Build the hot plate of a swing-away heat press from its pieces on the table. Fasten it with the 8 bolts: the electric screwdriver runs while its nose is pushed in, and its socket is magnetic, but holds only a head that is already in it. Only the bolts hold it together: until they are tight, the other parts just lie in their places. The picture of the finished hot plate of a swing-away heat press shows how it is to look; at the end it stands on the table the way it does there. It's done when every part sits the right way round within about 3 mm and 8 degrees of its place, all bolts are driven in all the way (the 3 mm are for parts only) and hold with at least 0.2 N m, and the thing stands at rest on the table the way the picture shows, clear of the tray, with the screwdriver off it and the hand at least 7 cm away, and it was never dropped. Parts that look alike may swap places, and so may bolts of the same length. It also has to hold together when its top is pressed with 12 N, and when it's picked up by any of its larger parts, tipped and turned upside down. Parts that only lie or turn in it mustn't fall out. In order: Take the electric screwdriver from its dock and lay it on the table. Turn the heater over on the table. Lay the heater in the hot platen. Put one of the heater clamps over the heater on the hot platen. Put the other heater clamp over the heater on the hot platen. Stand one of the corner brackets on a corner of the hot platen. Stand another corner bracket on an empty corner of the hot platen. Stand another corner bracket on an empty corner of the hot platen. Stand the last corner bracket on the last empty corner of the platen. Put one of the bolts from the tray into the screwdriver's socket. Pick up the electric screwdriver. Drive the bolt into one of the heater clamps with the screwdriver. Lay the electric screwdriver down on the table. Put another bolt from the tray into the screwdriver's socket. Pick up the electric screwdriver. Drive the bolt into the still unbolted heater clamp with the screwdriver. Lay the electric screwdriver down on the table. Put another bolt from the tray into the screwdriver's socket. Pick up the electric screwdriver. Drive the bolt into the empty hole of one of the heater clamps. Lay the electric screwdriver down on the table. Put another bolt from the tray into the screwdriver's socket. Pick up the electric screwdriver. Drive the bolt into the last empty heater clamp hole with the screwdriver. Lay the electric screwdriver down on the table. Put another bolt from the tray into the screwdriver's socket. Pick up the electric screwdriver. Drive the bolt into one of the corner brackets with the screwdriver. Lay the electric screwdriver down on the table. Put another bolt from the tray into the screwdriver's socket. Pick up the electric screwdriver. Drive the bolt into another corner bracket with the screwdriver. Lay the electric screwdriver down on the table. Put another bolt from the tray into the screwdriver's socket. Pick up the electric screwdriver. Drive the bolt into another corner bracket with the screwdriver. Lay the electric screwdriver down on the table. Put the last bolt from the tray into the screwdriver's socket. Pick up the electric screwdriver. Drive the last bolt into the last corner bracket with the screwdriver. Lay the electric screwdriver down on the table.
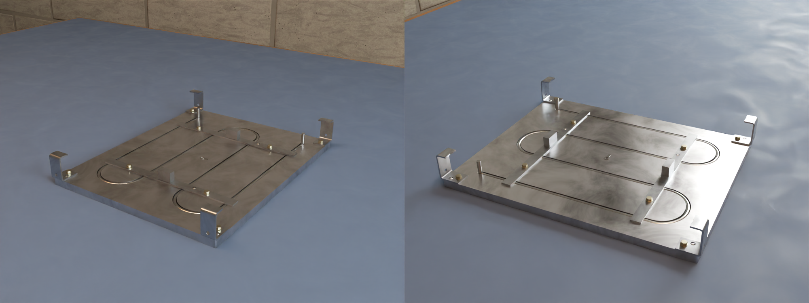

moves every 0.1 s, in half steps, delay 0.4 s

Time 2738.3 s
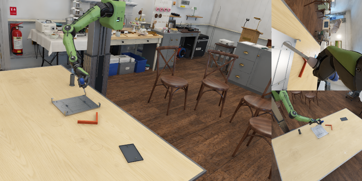C524 R430683648494564423599497490008t515536622i524559624m507559623r489544556e383608738

R460514518517532493500
R460514520517534493500
R460514522515534493500
R460514522515534493500
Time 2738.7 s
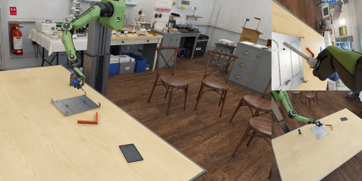C524 R420687652481576438595497467008t515536622i524559624m507559623r489544556e380605738

R459516523514534492500
R461516524512536492500
R463514526512536492500
R465512524510536490500
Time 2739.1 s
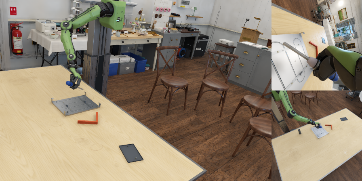C524 R411691656472584454584498445008t515536622i524559624m507559623r489544556e378602739

R465512524508536489500
R465514524508536491500
R465514528506536491500
R465514528506536491500
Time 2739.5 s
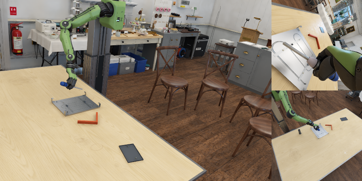C524 R403695662468590469567498426008t515536622i524559624m507559623r489544556e376601740

R465512528504536490500
R465512528504536490500
R467510529502536490500
R466508531502538490500
